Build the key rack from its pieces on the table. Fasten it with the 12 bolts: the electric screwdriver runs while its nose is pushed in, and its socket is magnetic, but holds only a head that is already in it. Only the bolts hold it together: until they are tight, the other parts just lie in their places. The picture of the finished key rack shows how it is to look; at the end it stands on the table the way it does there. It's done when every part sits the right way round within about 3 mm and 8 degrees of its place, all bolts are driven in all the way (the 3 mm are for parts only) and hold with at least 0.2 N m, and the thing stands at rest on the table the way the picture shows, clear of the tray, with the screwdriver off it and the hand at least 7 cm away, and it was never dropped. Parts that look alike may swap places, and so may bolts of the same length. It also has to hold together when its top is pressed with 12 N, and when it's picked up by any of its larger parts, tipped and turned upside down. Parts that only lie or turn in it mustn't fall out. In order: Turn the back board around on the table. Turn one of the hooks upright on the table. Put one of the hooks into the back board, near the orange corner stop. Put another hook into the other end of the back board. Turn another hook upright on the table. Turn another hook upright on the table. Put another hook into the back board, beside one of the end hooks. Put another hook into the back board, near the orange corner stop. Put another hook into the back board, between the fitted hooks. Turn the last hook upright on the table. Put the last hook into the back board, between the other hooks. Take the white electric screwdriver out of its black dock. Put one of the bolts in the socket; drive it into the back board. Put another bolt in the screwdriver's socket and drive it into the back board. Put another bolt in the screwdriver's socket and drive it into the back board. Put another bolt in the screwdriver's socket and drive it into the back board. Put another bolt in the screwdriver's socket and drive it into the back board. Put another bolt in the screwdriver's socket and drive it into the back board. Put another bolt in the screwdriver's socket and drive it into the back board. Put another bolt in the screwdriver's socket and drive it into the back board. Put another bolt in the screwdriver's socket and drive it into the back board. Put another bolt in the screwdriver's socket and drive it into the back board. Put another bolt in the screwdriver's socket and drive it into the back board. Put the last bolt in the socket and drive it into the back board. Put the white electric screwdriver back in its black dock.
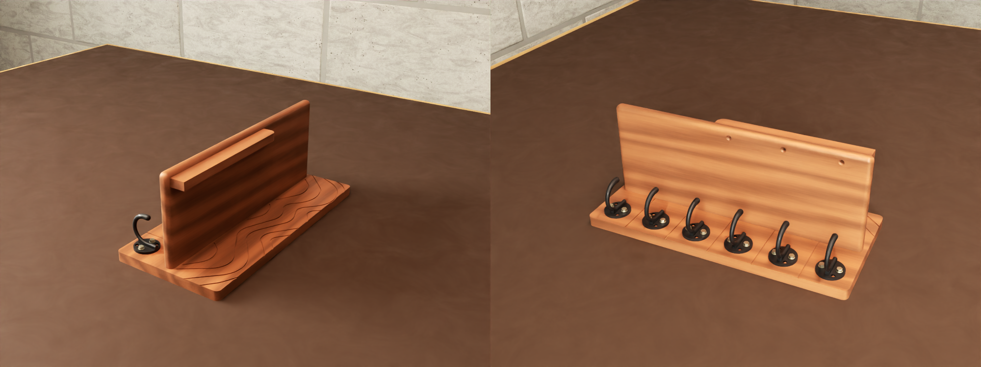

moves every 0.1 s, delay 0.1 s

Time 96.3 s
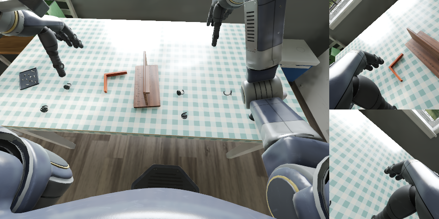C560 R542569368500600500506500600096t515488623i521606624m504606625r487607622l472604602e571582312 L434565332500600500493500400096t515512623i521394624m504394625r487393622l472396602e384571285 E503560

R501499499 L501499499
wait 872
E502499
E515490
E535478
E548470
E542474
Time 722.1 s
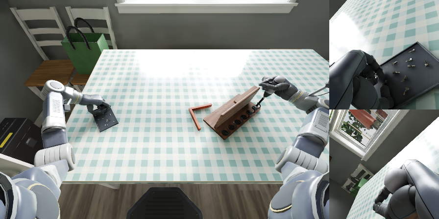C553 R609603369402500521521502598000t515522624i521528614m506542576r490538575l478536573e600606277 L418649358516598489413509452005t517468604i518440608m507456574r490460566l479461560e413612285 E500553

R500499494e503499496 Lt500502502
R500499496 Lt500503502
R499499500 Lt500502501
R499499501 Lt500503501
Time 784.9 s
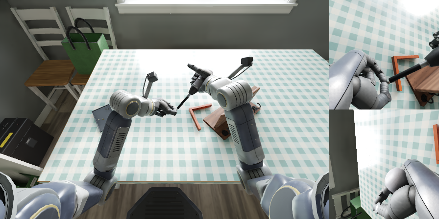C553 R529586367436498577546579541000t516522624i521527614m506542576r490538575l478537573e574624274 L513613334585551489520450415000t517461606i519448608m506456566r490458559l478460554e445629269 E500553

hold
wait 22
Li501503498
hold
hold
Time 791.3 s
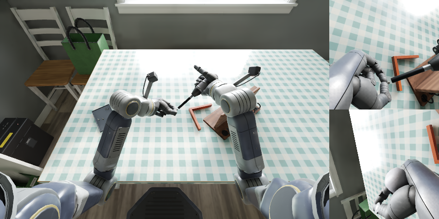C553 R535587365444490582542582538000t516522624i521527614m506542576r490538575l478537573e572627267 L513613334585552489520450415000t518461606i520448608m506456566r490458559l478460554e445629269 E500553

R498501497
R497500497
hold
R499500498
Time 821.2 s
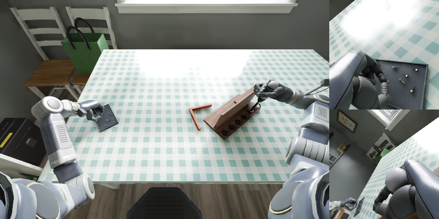C553 R599604355402501480480500598000t515522624i521527614m506542576r490538574l478537573e604598282 L419644348517598497469502405000t518462606i519449607m507456567r490458559l479459553e428628264 E500553

hold
Rt507525493
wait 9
Li500503499
Lt500497499
hold
hold
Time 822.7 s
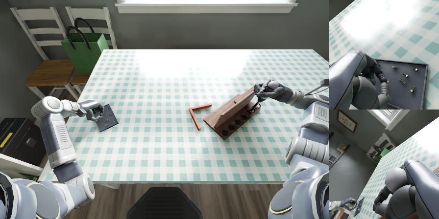C553 R599604355402501480480500598000t515521624i521527614m506542576r490538574l478537573e604598282 L419644348517598496469502405000t518462606i519449608m507456567r490458559l479459553e428628264 E500553

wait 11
Lt500497498
hold
hold
hold
Ri503484485
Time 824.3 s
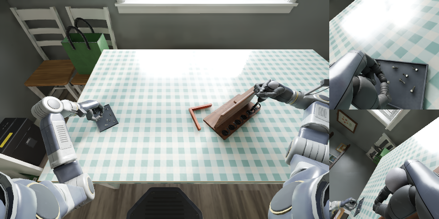C553 R599604355402501480480500598000t515521624i521527614m506542576r490538574l478537573e604598282 L419644348517598496469502405000t518462606i519449608m507456567r490458559l479459553e428628264 E500553

R500497499 L500498499
R501490499 L501494498
R501482499i504484485e505498496 L504489498499499499500
R502476497 L514485496496497497500
R502474495499501499500 L525484494492496495500
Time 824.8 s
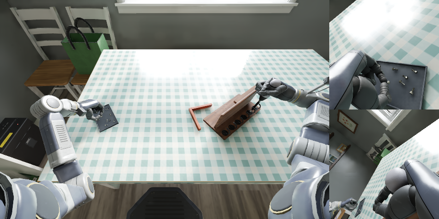C553 R599600355402501480480500598000t515521624i521527614m506542576r490538574l478537573e605597281 L421641348517598496470502405000t518462606i519449608m507456567r490458559l479459553e428628264 E500553

R500475489497503500500 L533485492489494493500
R495478484494506501500 L537486491487492491500
R483479487491509501500 L540488490487492491500
R472479493488510502500 L540489489487492491500
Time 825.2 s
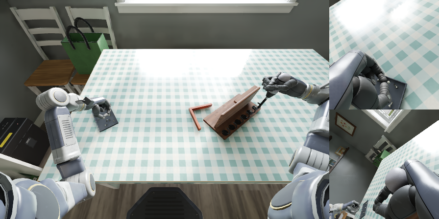C553 R599590352401499485485505599000t515521624i521527614m506542576r490538574l478537573e605603274 L434634344528595483478489403000t518462606i519449608m507456567r490458559l479459553e429627267 E500553

R466480498487511503500 L539489490488492490500
R465482501487512504500 L539488492488492489500
R465485504488512504500e484517485 L541490492488492488500
R466488505488512504500 L542493491488492488500
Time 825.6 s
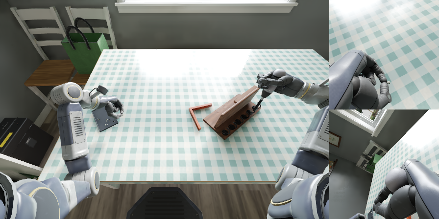C553 R586582351400493502500524597000t515521624i521527614m506542576r490538574l478537573e597614265 L453629340544585471487474404000t517462606i519449608m507456567r490458559l479459553e432627270 E500553

R466490505488511505500 L543493490489492488500
R466492505489511506500 L543492489489492488500
R465492505489511506500 L543492490490492488500
R465492504489511506500 L543491491490492487500
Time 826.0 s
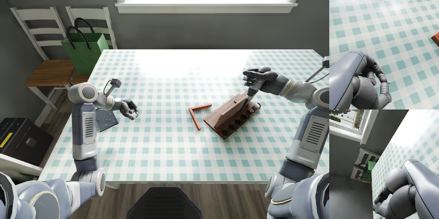C553 R571578355403487521514541590000t515521624i521527614m506542576r490538574l478537573e590621261 L473626336561570463492459409000t517462606i519449608m507456567r490458559l479459553e437628270 E500553

R466495504490511506500 L542490492490492487500
R468497505491511507500e489506497 L541490493491492487500
R469498505491510507500 L542488494492492487500
R469499504491510507500 L542487494493493488500
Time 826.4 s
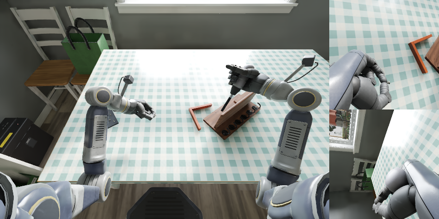C553 R557576358410481539523556580000t515521624i521527614m506542576r490538574l478537573e584624259 L492621332577551462494447415000t517462606i519449608m507456567r490458559l479459553e442629268 E500553

R467500504491510507500 L537487498494494490500
R465500504492509507500 L530487502496495493500e502498507
R464502507493508507500 L520489505498498496500
R465505509494507506500 L511492505
